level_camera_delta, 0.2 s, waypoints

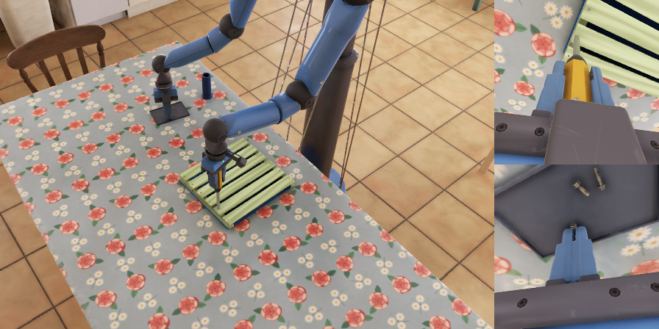R -296 1395 1551, 6 96 -27, 97 0 24, 2. L -67 1220 1043, 0 100 -1, 60 0 80, 29. Base. Camera 1414, 2 74 68, 100 -2 0

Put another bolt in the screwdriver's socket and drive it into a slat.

R498501505500500500508 L500503500501500500472 B500500500
